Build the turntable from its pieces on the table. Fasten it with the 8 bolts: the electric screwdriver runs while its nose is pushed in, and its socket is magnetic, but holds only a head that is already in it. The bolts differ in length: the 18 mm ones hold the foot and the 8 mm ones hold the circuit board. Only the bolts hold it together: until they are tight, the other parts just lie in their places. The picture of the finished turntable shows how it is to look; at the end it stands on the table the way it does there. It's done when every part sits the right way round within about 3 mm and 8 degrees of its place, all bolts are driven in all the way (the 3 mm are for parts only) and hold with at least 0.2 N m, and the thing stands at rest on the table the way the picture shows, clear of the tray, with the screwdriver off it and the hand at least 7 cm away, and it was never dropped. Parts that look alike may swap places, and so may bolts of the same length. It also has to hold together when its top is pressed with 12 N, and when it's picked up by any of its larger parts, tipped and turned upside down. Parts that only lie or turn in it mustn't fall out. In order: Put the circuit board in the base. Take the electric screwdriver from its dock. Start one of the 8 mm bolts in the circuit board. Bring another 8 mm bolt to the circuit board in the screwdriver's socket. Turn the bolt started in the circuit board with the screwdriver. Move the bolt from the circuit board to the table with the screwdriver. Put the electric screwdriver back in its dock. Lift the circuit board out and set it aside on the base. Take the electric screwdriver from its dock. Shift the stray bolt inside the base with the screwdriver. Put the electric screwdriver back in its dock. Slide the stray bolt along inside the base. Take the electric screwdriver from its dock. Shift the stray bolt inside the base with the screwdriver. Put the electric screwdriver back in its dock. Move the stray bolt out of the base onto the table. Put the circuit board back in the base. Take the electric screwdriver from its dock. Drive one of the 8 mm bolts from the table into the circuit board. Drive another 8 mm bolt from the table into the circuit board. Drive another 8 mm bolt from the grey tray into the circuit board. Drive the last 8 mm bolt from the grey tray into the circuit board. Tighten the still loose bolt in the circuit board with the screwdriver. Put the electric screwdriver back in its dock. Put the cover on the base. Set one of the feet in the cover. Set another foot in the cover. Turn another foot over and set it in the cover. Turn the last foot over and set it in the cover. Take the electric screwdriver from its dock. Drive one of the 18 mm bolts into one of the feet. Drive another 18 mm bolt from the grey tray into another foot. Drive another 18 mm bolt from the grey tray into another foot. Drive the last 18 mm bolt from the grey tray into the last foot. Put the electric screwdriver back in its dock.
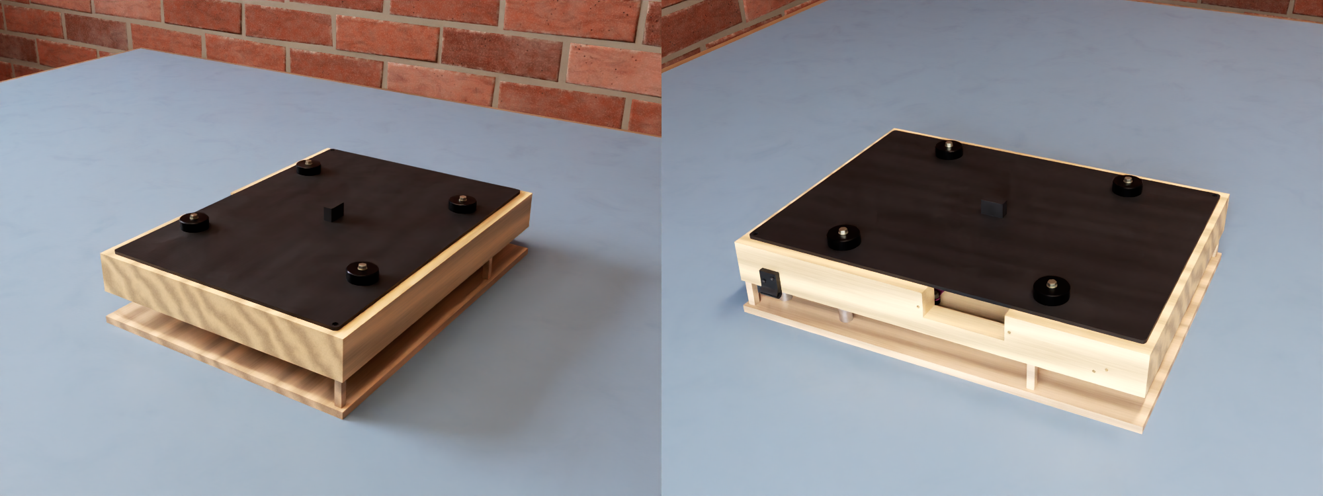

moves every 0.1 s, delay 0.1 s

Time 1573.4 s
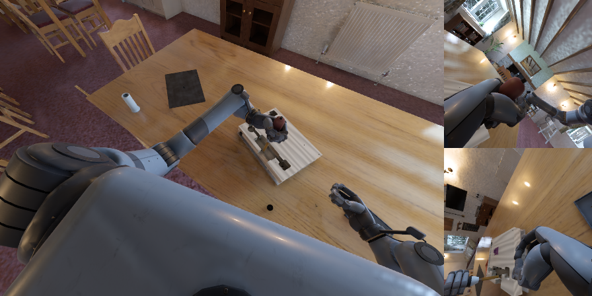C562 R594631280426499567554557562000t518539607i524550609m506543572r487541564e585578158 L546605311508497400400502492000t538442605i524464571m506465570r488469566e451609297 E521562

L496497502
hold
L500499500
hold
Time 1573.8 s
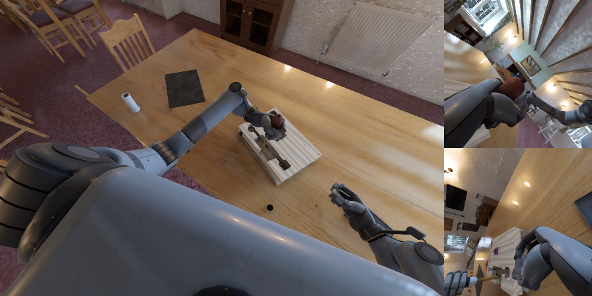C562 R594631280426499567554557562000t518539607i524550609m506543572r487541564e585578158 L545604312508497400400502492000t538442605i524464571m506465570r488469566e451609297 E521562

hold
hold
hold
hold
hold
hold
hold
hold
Lm500492487
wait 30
Lm500492486
hold
hold
hold
hold
hold
hold
hold
hold
hold
hold
hold
hold
hold
hold
hold
hold
hold
hold
hold
hold
hold
Li501493484
hold
hold
hold
hold
hold
hold
hold
L499501499
L499504498
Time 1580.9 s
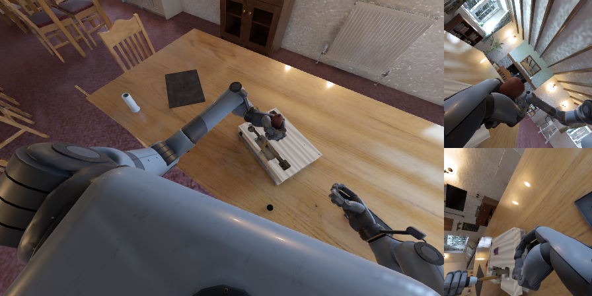C562 R594631280426499567554557562000t518539607i524550609m506543572r487541564e585578158 L545604312508497400400502492000t538442605i524464571m506465571r488469566e451609297 E521562

L500505497
L500505497
L500505498
L500504499
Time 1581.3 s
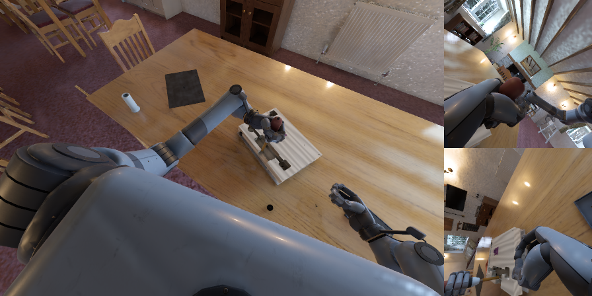C562 R594631280426499567554557562000t518539607i524550609m506543572r487541564e585578158 L545607311508497400400502492000t538442605i524464571m506465571r488469566e451610296 E521562

hold
L500500499
L501500499
L502500499
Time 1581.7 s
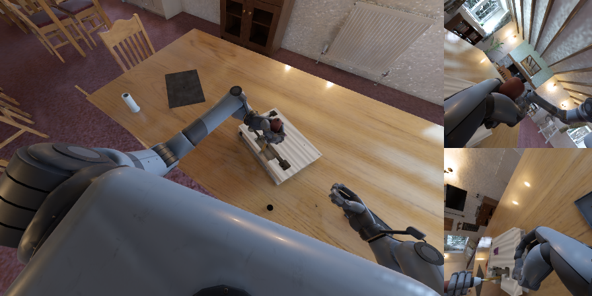C562 R594631280426499567554557562000t518539607i524550609m506543572r487541564e585578158 L546608310508497400400502492000t538442605i524464571m506465571r488469566e451610296 E521562

L501500498
L501500498
L501500498
L501500499
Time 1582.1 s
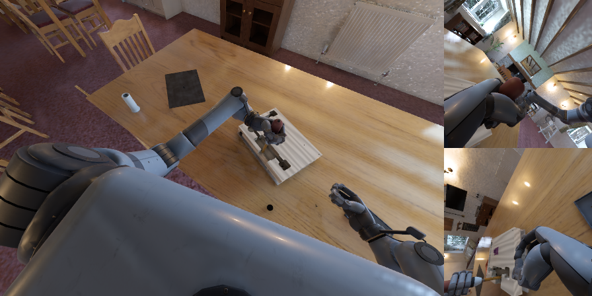C562 R594631280426499567554557562000t518539607i524550609m506543572r487541564e585578158 L546608310508497400400502492000t538442605i524464571m506465571r488469566e451610296 E521562

L502500499
L502499499
L501499499
L501499499
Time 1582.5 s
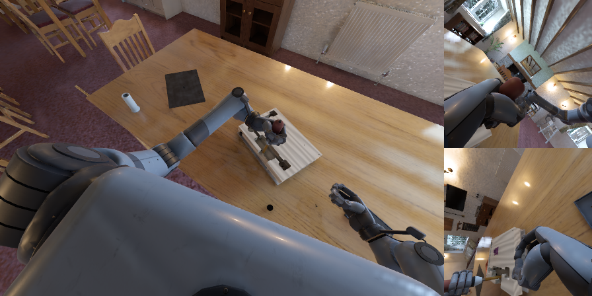C562 R594631280426499567554557562000t518539607i524550609m506543572r487541564e585578158 L547608309508497400400502492000t538442605i524464571m506465571r488469566e452610296 E521562

L502499498
L502499498
L502499499
L503499499
